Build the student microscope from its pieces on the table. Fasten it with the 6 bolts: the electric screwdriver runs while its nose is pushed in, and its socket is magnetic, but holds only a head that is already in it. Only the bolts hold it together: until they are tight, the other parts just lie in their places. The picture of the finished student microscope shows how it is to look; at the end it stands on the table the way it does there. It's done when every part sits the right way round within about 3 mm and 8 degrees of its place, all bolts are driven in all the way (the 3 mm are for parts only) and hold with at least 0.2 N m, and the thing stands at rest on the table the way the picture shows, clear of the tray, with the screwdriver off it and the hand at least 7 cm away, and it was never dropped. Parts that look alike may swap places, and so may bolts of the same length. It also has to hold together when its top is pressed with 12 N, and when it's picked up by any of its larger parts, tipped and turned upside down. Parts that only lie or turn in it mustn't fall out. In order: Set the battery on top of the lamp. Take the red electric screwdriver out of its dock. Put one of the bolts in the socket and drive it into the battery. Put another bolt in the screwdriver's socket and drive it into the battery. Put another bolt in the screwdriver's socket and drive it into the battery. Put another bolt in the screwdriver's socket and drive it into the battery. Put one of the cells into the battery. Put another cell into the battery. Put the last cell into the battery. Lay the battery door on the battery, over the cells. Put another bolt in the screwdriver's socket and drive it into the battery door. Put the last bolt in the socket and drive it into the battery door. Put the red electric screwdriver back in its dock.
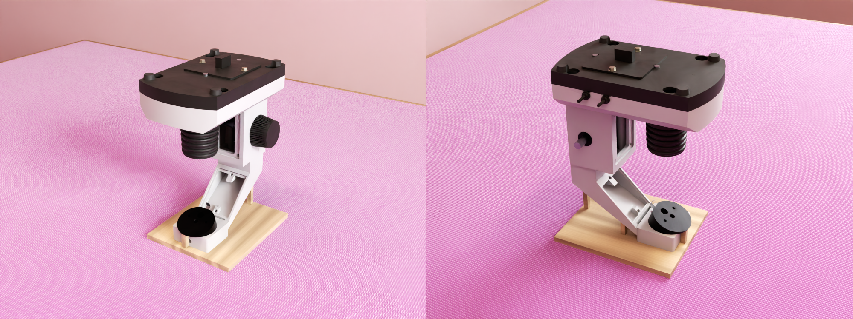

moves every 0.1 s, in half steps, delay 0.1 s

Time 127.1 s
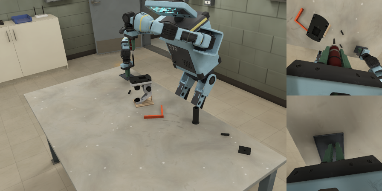C528 R455736789500600499422500437011e474648857 L473644705501600500447500585031e535605663

R500510497503500500500
R501512499
R500512500
R500512500
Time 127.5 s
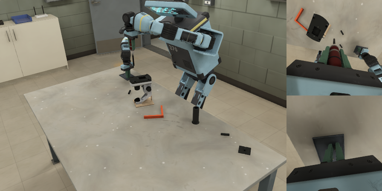C528 R455738789500600501422500437011e472648855 L473644705501600500447500585031e535606663

R500512500
R500512500
R500500500
hold
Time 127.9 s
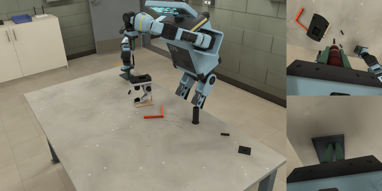C528 R455739789500600500422500437011e472649855 L473644705501600500447500585031e535606663

hold
hold
hold
hold
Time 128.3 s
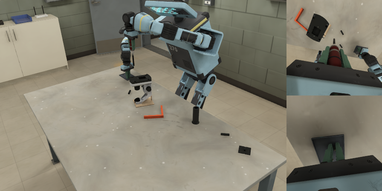C528 R455739789500600501422500437011e472649855 L473644705501600500447500585031e535606663

R501500501500500500497
hold
R500500500500500500497
hold
hold
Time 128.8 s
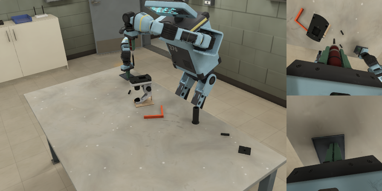C528 R455739789500600501422500437002e472649855 L473644705501600500447500585031e535606663

hold
hold
R500500500500500500505
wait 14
R500498500500500500490
R500490500
R500480497500502500500
